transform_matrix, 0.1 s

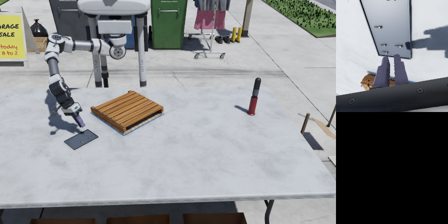R 744 -152 827, 12 42 -90, -61 -68 -40, 10. Base. Camera 2018 202 1727, -84 6 -54, 6 100 2
matrix: 0.781 -0.614 0.119 0.744 -0.600 -0.681 0.421 -0.152 -0.177 -0.400 -0.899 0.827; gripper: 0.010
base: 0.000 0.000 0.000

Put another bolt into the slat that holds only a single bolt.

matrix: 0.513 -0.837 0.193 0.757 -0.817 -0.407 0.408 -0.166 -0.263 -0.367 -0.892 0.825
